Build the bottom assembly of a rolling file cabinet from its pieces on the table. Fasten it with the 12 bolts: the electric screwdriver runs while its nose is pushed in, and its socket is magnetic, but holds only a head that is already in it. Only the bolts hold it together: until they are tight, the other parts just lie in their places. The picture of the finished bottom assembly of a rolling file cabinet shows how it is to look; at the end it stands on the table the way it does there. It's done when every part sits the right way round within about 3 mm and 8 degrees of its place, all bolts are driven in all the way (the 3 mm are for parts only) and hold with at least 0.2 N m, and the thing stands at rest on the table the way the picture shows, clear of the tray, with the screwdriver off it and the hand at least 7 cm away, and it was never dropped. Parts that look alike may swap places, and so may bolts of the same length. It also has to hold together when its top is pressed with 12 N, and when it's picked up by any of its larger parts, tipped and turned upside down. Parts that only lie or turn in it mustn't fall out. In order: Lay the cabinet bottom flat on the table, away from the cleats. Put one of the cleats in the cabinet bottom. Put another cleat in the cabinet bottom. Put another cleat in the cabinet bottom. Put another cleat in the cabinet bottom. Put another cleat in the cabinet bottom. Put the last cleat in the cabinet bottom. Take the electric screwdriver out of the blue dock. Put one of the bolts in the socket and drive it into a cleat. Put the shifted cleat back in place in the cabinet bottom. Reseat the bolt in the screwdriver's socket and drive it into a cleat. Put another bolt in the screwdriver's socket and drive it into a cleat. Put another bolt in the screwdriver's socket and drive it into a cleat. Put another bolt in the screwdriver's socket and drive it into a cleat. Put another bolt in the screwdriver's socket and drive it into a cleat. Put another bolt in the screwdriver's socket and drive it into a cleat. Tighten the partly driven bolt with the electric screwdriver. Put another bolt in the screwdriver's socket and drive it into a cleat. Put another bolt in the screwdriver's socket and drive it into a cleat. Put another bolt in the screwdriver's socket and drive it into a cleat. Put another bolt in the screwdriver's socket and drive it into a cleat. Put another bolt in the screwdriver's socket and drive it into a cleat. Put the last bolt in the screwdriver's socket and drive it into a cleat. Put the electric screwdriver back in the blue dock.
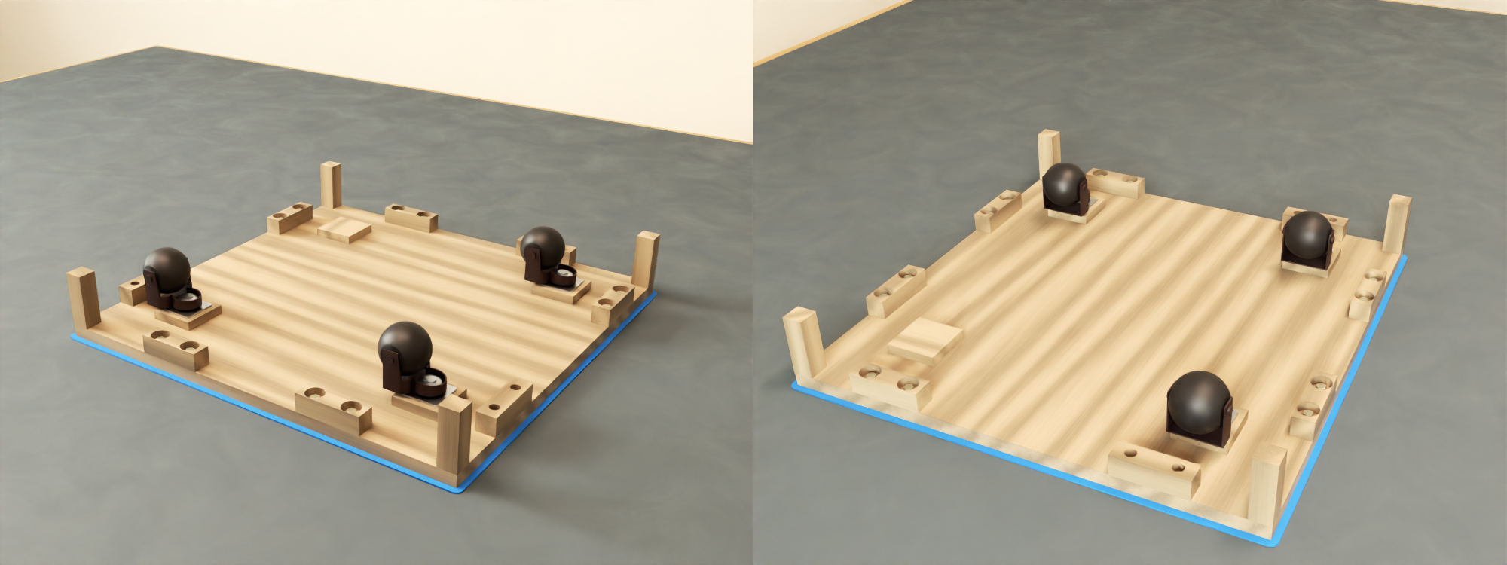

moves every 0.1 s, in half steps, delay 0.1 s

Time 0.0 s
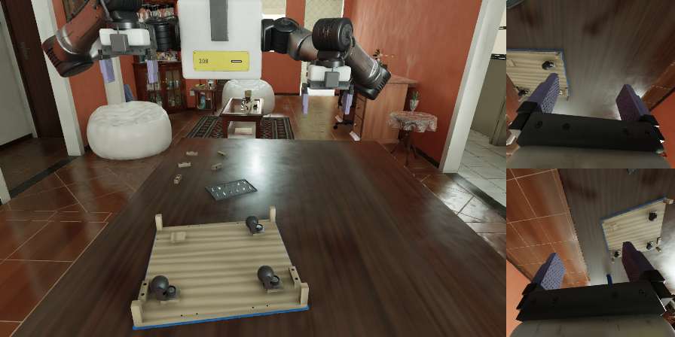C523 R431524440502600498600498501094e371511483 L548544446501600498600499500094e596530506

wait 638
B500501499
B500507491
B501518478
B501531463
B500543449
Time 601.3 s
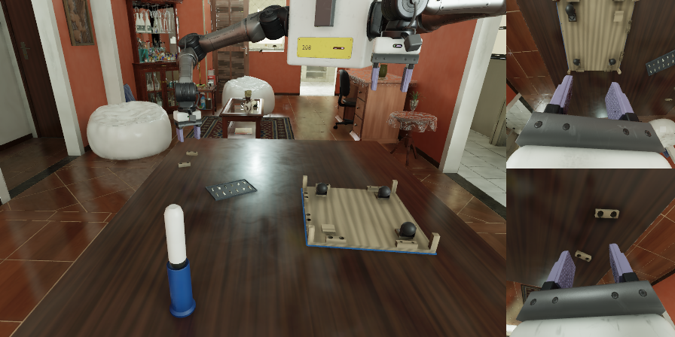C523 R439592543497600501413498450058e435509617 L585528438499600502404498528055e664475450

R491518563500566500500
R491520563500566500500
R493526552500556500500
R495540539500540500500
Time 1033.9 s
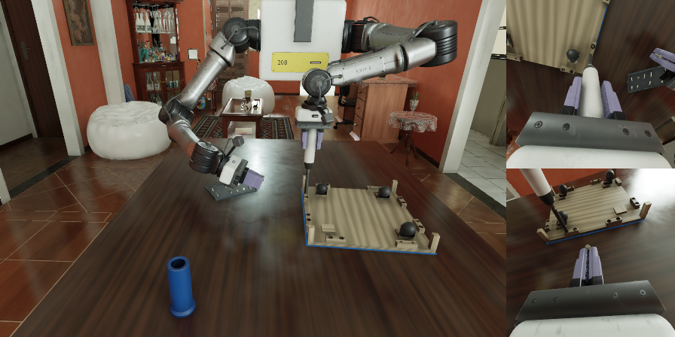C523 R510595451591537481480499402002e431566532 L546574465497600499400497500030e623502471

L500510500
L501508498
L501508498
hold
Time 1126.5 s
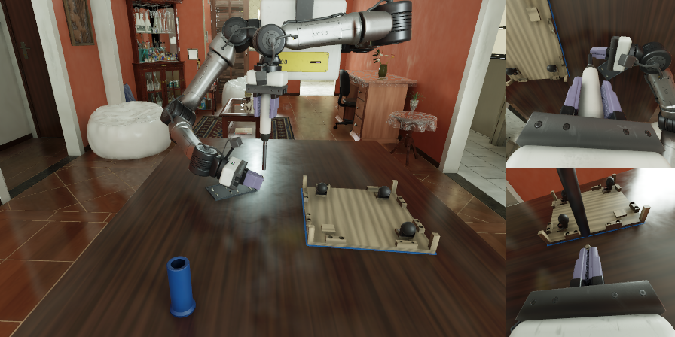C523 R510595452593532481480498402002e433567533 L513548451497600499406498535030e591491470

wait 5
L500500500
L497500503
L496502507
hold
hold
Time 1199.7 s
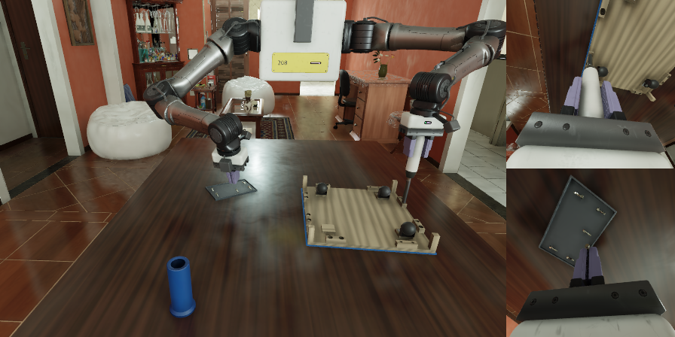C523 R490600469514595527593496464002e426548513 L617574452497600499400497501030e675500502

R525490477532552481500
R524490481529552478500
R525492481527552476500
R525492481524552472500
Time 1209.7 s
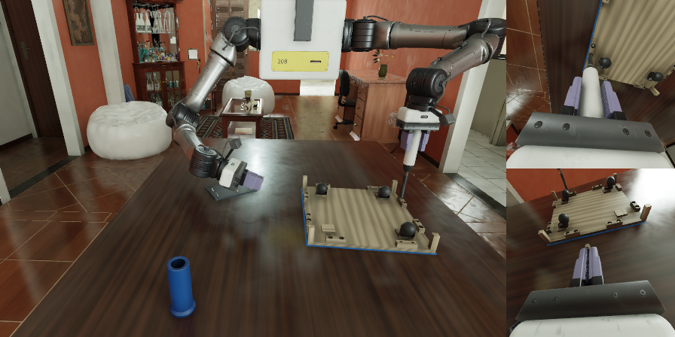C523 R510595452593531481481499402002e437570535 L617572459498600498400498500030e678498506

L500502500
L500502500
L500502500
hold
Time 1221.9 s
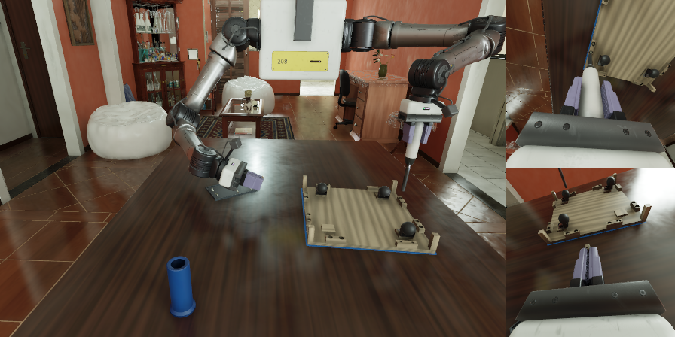C523 R510595452593531481481499402002e437570535 L618566459498600498400498500030e679496507

L489416496
L468424495500502500500
L445446494500504500500
L422472494500506500500e454478448
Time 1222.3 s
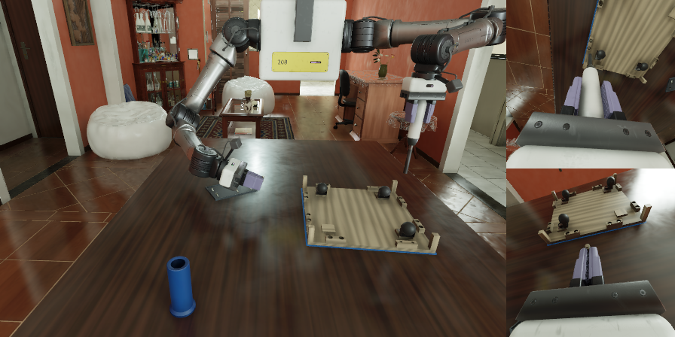C523 R510595452593531481481499402002e436571535 L615550458497600498400497501030e679490507

L407490493500508500500
L398498495500508500500
L394500495500508500500
L390500494500508500500e419492434
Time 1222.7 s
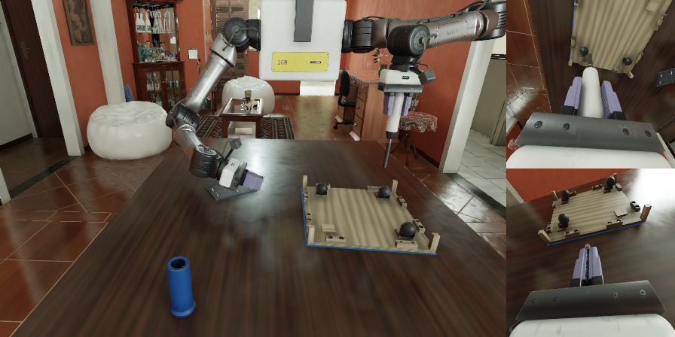C523 R510595452593531481481499402002e436571535 L597547457498600499400498506030e668487495

L390502494500508500500
L391500492499508502500
L394498493499508502500e411498452
L395494491500508500500
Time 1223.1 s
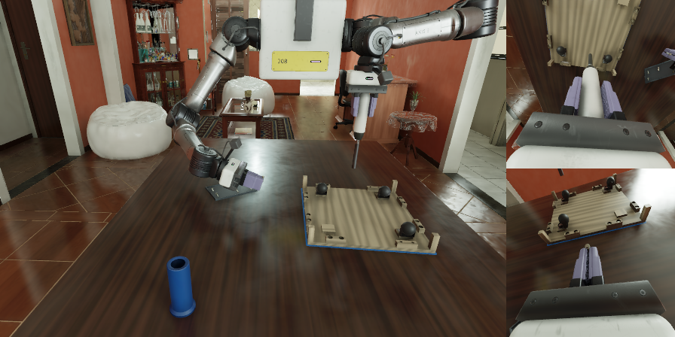C523 R510595452593531482481499402002e437570535 L575548456498600499401498512030e650486482

L398494490500508500500
L397492492500508500500
L398492495499508502500e406496472
L396494496499508502500
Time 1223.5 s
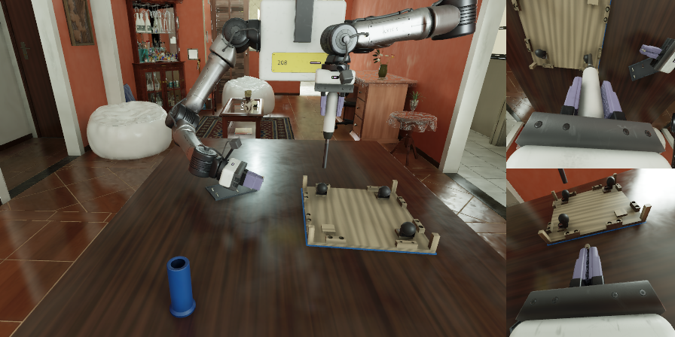C523 R510595452593531481481499402002e436571535 L553547454498600499402498517030e631486474

L394498493499508502500
L394504493500508500500
L394500495500508500500e396506494
L403500494498506499500
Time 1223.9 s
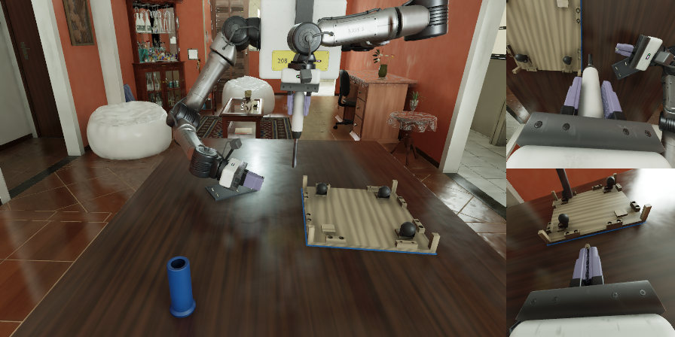C523 R510595452593531482481499402002e437570535 L532546453497600500403497523030e610487470

L414498492498506499500
L441502492
L468508495499502502500
L491508497
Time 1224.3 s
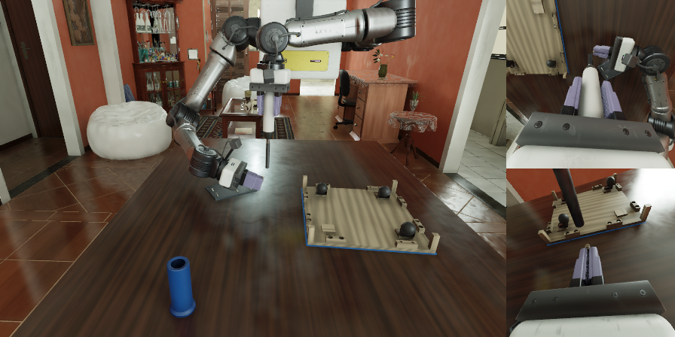C523 R510595452593531482481499402002e437570535 L514547452498600500404498527030e592489470

hold
hold
hold
hold
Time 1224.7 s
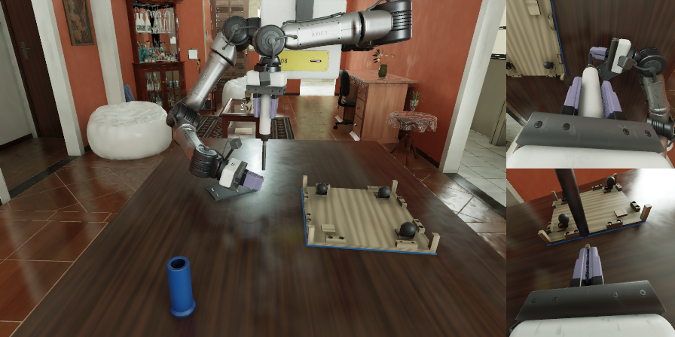C523 R510595452593531481481499402002e437570535 L513548452497600499404497527030e591490470

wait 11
L501500498
L500508500
L500516500
L499518502
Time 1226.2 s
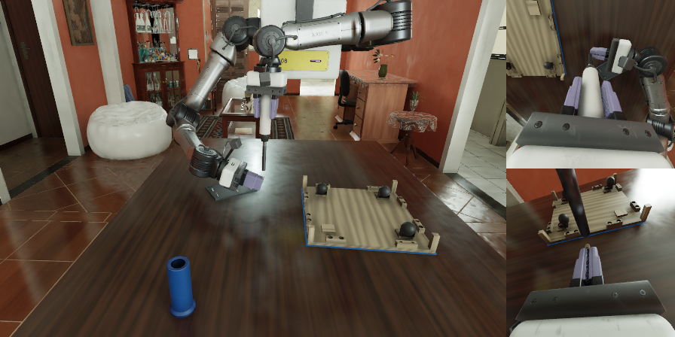C523 R510595452593531481481499402002e437570535 L513549452497600499404497527030e591490470

L499516502e497502501
hold
L500500500
hold
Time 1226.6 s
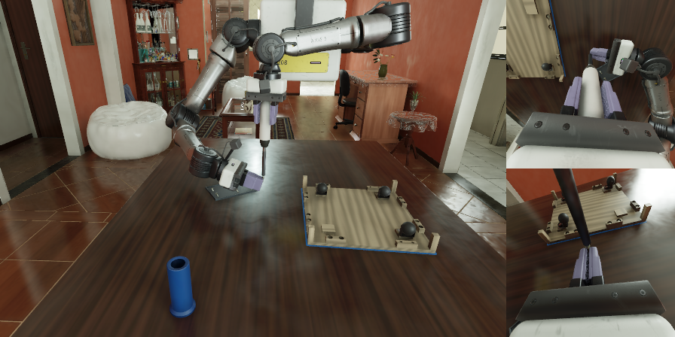C523 R510596452593531482481499402002e436571535 L513553452497600499404497527030e591492471

hold
L500500500
hold
hold
hold
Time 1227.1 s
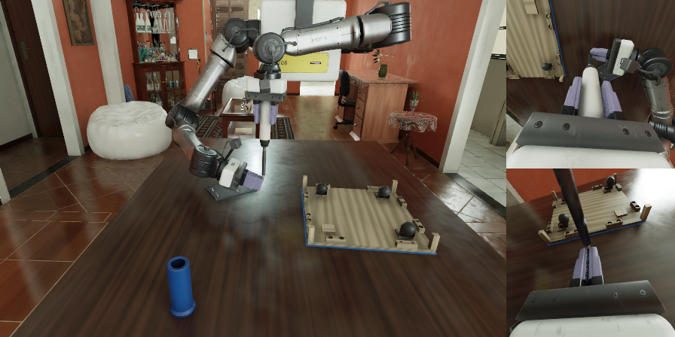C523 R510595452593531481481499402002e436571535 L513552452497600499404497527030e591492471

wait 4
L500500500
L500502500
L500504500
L500504500
hold
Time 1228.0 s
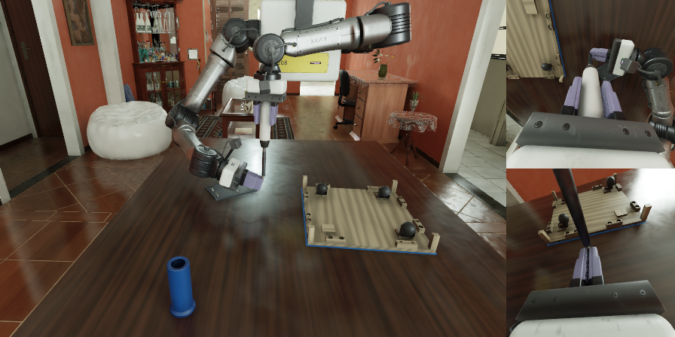C523 R510595452593531481481499402002e436571535 L513553452497600499404497527030e591492471

L500502500
R501498498500498500500
R501496498500494500500
R501496498498490499500
R501496498498490499500
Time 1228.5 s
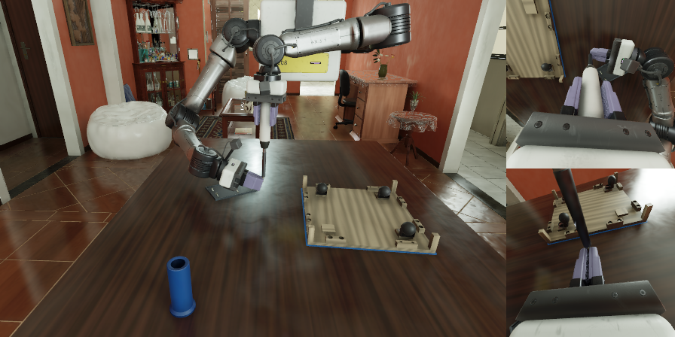C523 R510596452593532483483499402002e436571534 L513553452497600499404497527030e591492471

R501498498501498498500
R503498499501506498500
R500498500500512500500 L499502502
R500498500500512500500
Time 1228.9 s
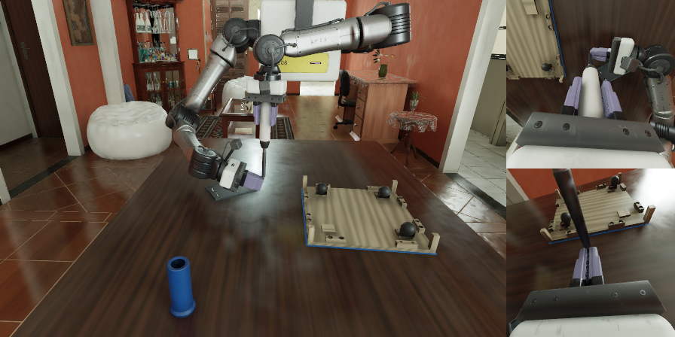C523 R510595451594531485485499401002e437571533 L513553452497600499404497527030e591492471

R498500499500512500500
R501500498500514500500
R500500500500508500500
R500500500501498498500
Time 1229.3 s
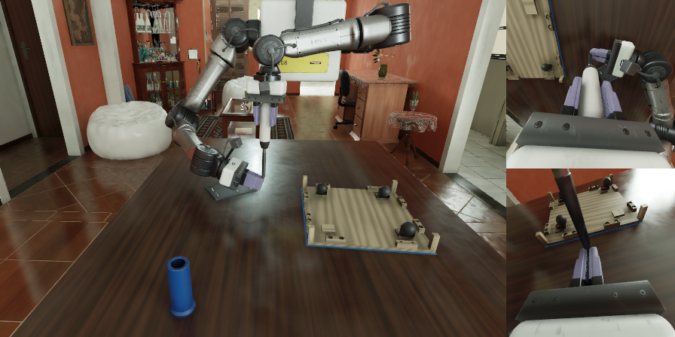C523 R510595451592532477476499403002e436571536 L513553452497600499404498527030e591492471

R500500500501492498500
R501498498500490500500
hold
R500500500500496500500
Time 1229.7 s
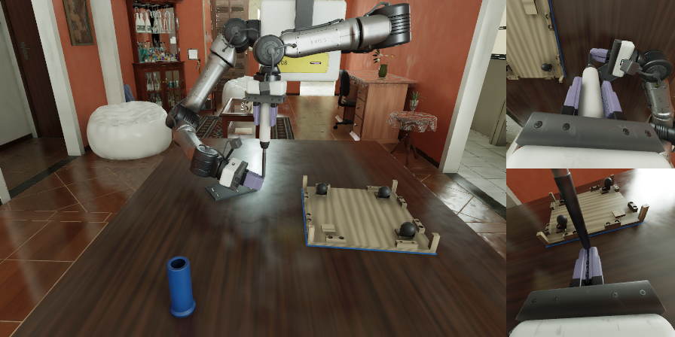C523 R510595451593531480479499402002e436571535 L513553452497600499404498527030e591492471

hold
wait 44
R500500500500500500514
R500500500500500500508
hold
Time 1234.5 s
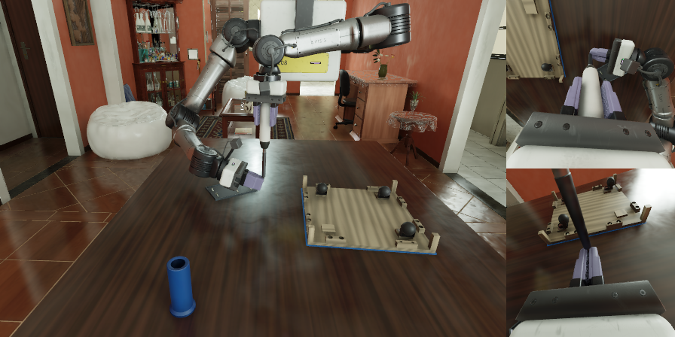C523 R510595452593531482481499402002e436571534 L513554452497600499404498527030e590492471

hold
hold
hold
R496500499
R480500502
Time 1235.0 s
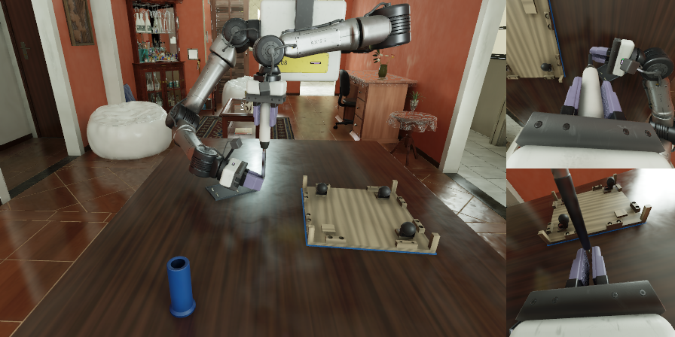C523 R510595452593531482481499402009e436571535 L513554452497600499404497527030e591492470

R463500504499496504500
R456498510500480513500 L498498499
R463496515500464523500 L503498499
R472494514498454531500 L523496493
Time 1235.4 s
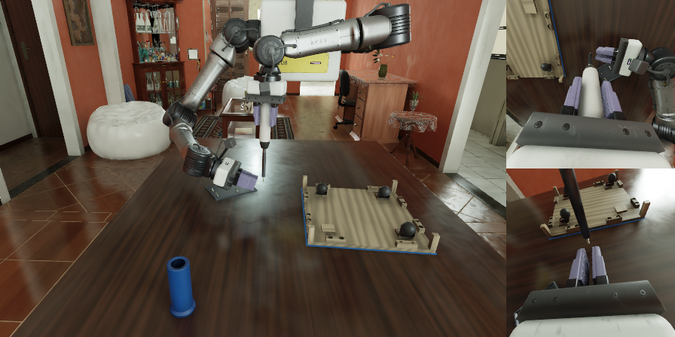C523 R504595453593535486486498401009e433569534 L513554453497600499404497527030e591492470

R481496512496448537500 L549498487500496500500
R487498514494444536500 L579500481500494500500
R487498514492444535500 L596500478500492500500e585492498
R485500514488444536500e510464446 L604498475501492498500
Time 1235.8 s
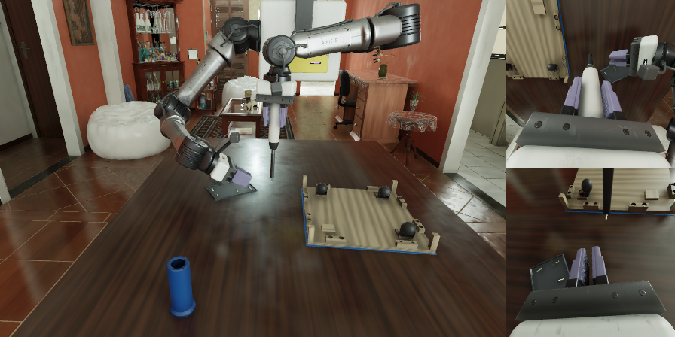C523 R500594456582556516522496403009e430560522 L521554450497600499403497525030e599492470

R487500514484444535500 L604496475501492498500
R487500513481444531500 L603496472500492500500
R490506511479446529500 L605500471502492501500
R492504512476446528500 L607498471500492500500
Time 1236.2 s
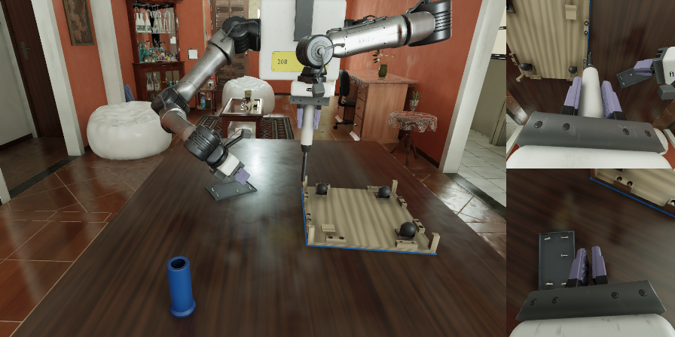C523 R497595459555575536558496419009e432554513 L543554445497600499402498519030e618490471

R492504512473446524500 L607498471500492500500
R492502512469444521500 L607496473500492500500e580494525
R493504514468446519500 L606494475500492500500
R495504515468446514500 L608496476500492500500
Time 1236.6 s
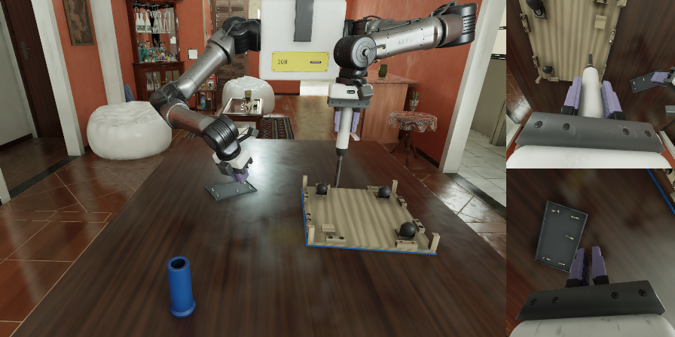C523 R496596462526590536585496448009e433549508 L565553439497600499401497514030e636491475

R495506515466446512500 L607500478500492500500
R497506516465446509500 L605500477500492500500e564498535
R496508518465446505500 L605500473500492500500
R495512520466446501500 L608500469501490498500
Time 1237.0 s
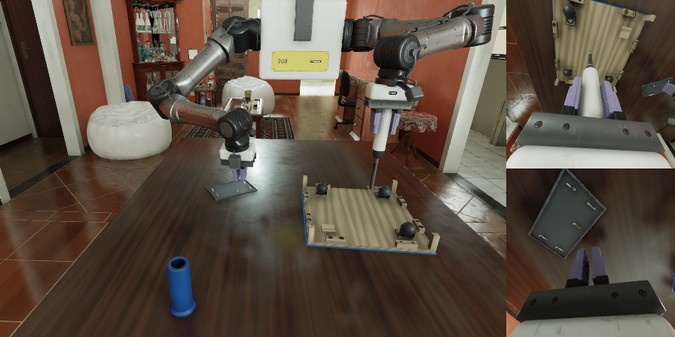C523 R494597466506598518599496485009e430547509 L587553434497600499400497508030e651491482

R495514520465446498500 L607500471501492498500
R495516521464446494500 L594508478500494500500e541504529
R495516521465448490500 L578522482500494500500
R495522520470454490500 L548540489
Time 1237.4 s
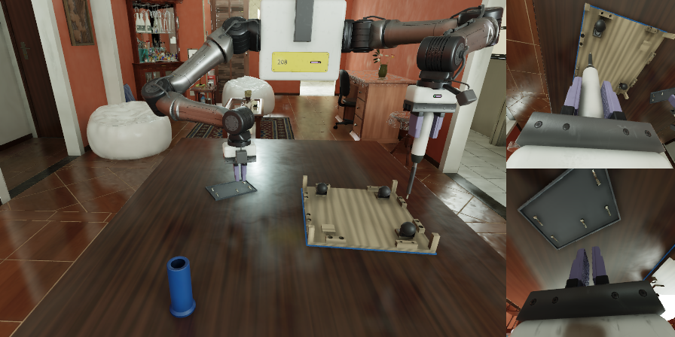C523 R493600470505600495597497525009e424545514 L608554429497600499400497503030e661492489

R497528516477462492500 L523554495
R499534510487478495500 L506556500
R501538504494490498500 L502550501
R499528502498498499500 L500528500
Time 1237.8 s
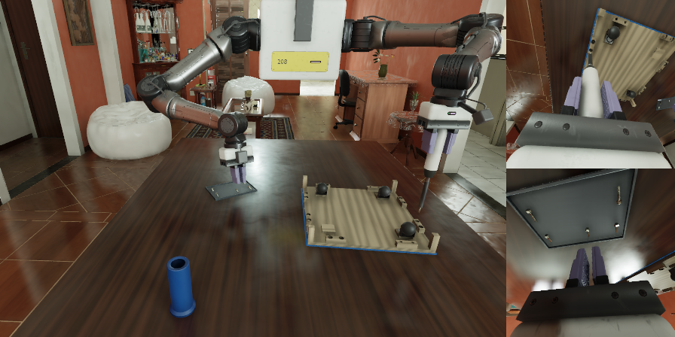C523 R492606474513597480587498550009e418545521 L615564427497600499400497501030e663497490

L500508500
hold
hold
hold
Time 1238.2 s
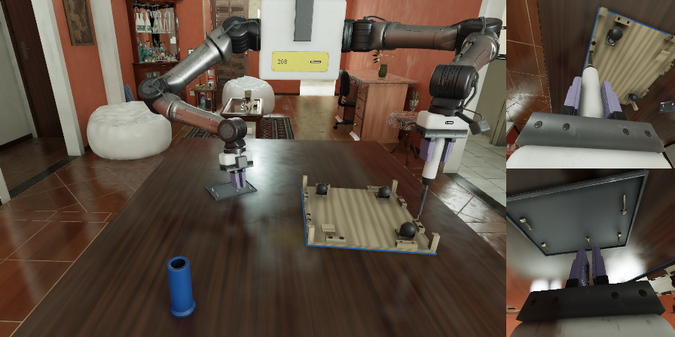C523 R492610474514597480586499551009e419546522 L615568427497600499400497501030e662499490

hold
hold
hold
hold
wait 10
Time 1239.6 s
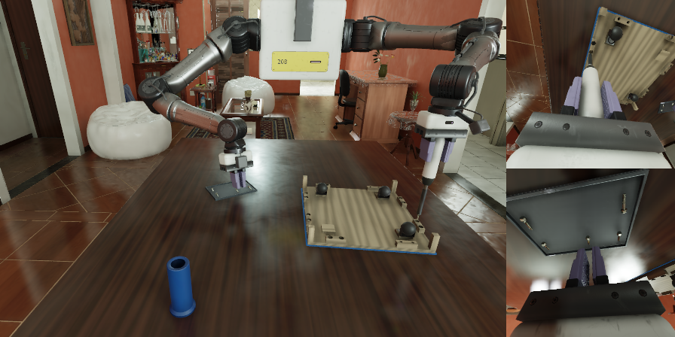C523 R492610474514597480586499551009e419546522 L615568427497600499400498501030e662499490

hold
hold
hold
hold
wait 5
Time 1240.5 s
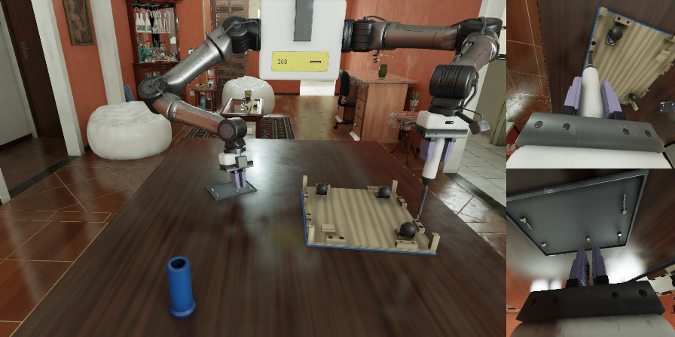C523 R492610474514597480586499551009e419546522 L615568427497600499400498501030e662499490

hold
hold
hold
hold
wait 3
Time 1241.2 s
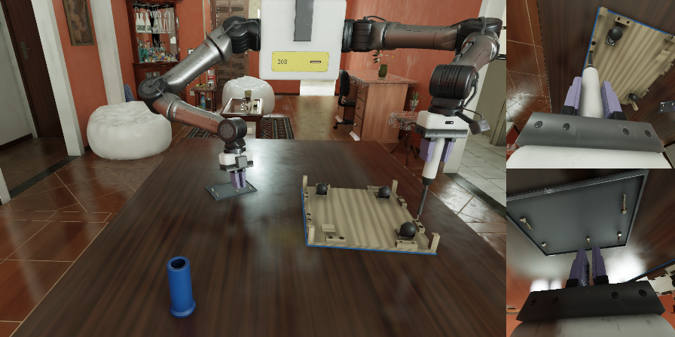C523 R492610474514597480586499551009e419546522 L615568427497600499400498501030e662499490

hold
hold
hold
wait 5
R501502498 L501500498
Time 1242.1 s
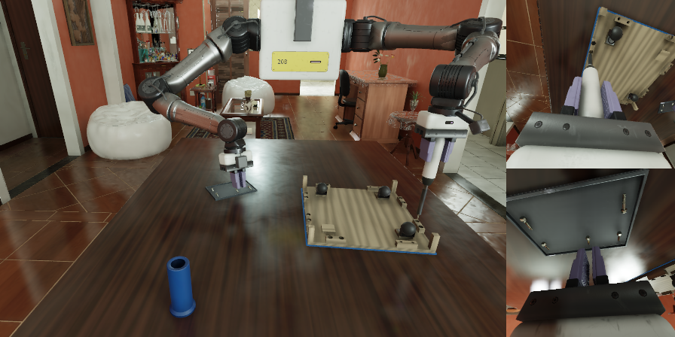C523 R492610474514597480586499551009e419546522 L615568427497600499400498501030e662499490

R501510498500504500500 L499504496
R500518500500508500500 L499510496e495498496
R502518501
R502516501500504500500 L501502498498498499500
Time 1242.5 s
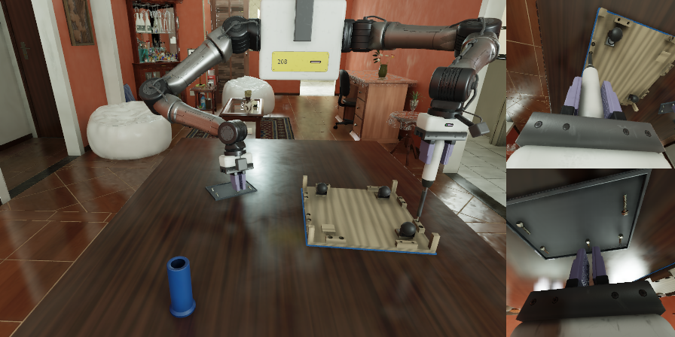C523 R492612474513597479588499548009e419547522 L615570427498600499400498501030e662499489

R503512499
R500510500 L501498498500500500500
R498504499
hold
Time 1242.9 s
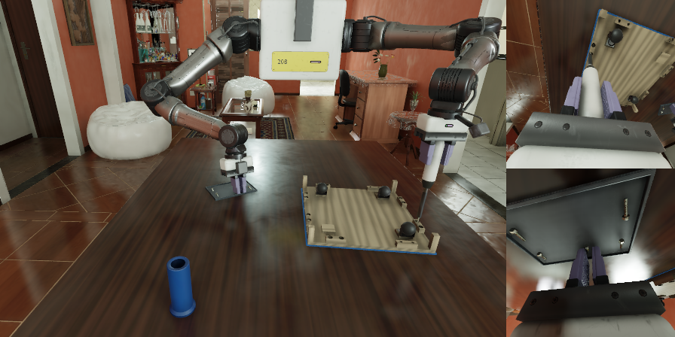C523 R492614474513597479588498547009e420548522 L615570427498600498400498500030e661499489

hold
R498502499500500500491
hold
hold
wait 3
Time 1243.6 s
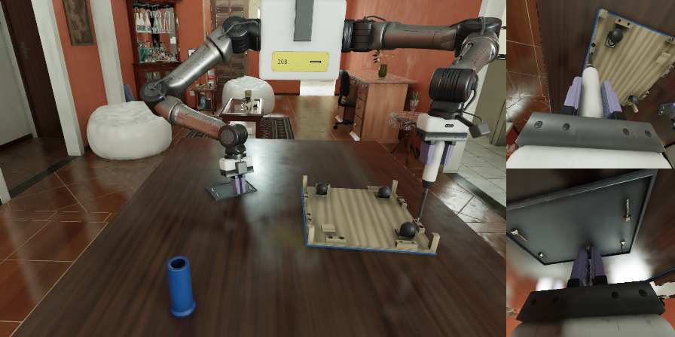C523 R492614474513597479588499547003e420548523 L615570427498600499400498500030e661499489

hold
hold
hold
hold
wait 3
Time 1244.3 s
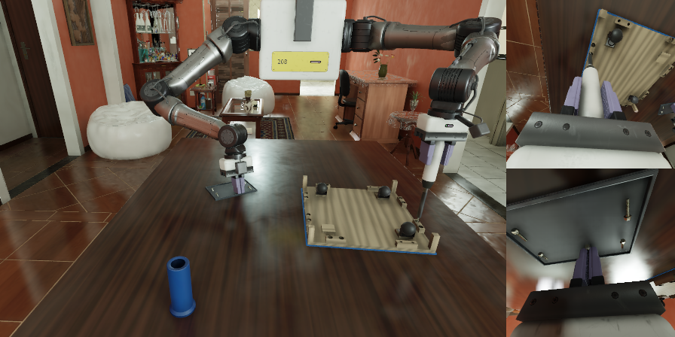C523 R492614474513597479588498547002e420548523 L615570427498600499400498500030e661499489

hold
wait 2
L498500499
L497502501
L497504501
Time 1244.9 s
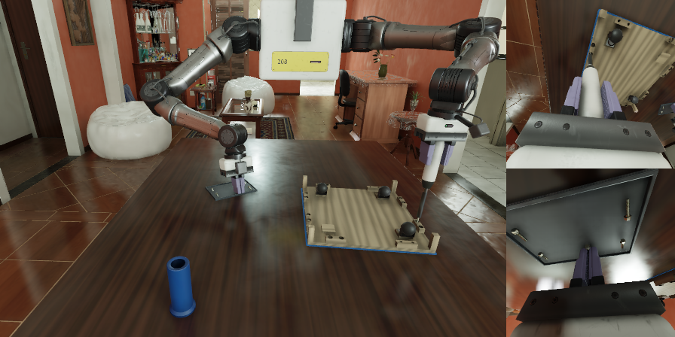C523 R492614474513597479588498547002e420548523 L614570427498600499400498500030e661499489

hold
L500502500
L500502500
L500504500
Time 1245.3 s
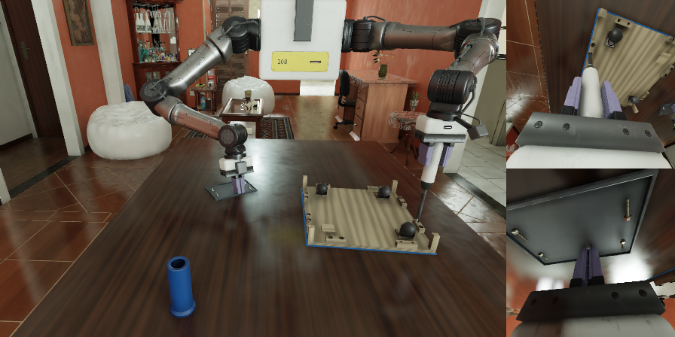C523 R492614474513597479588498547002e420548523 L614571427498600498400498500030e661499489

L501504498
hold
L499500497
hold
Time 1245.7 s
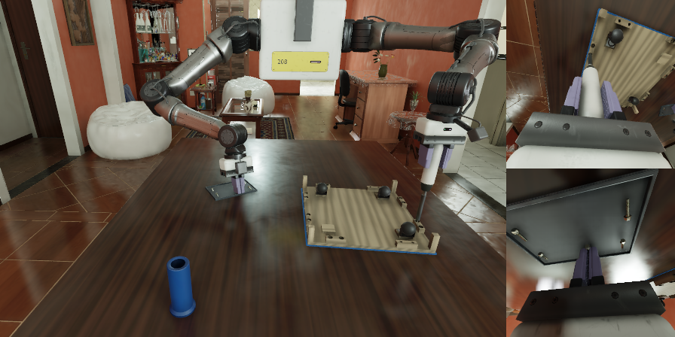C523 R492614474513597479588498547002e420548523 L614572427498600499400498500030e661500489

hold
hold
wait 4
R502494501 L500500500
R503482499
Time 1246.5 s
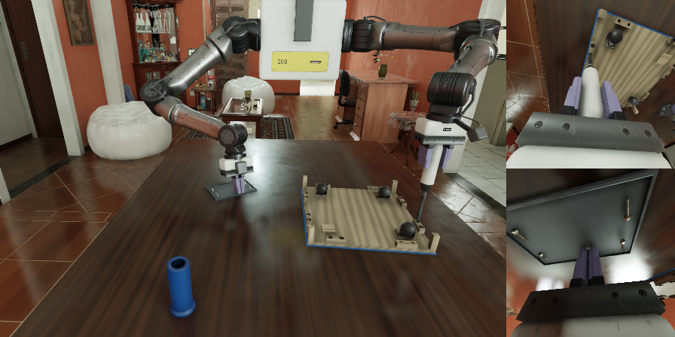C523 R492614474513597479588498547002e420548523 L614572426498600499400498500030e661500488

R503470499 L499502502
R501468498 L500504500
R500476500 L502504501
R500488500 L502502501
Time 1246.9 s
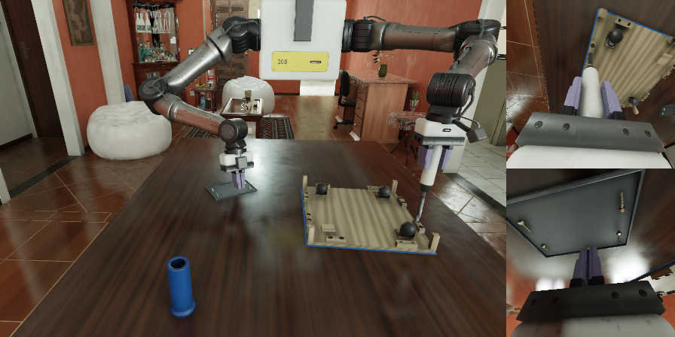C523 R492609474513597479588498547002e419546522 L614572427498600498400498500030e661500488

hold
hold
hold
hold
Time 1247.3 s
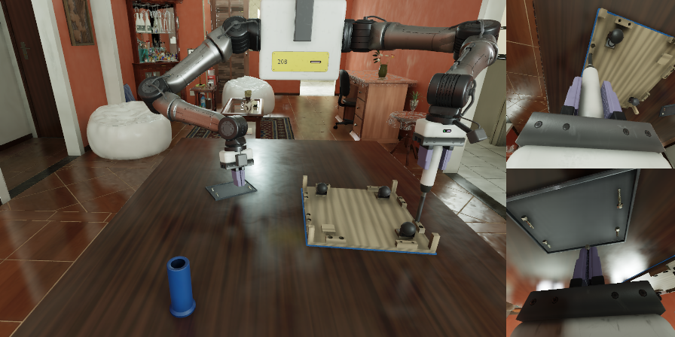C523 R492608474513597479588498547002e419546522 L614573427497600498400497500030e661500489

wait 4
L501502503
hold
hold
L501502503
hold
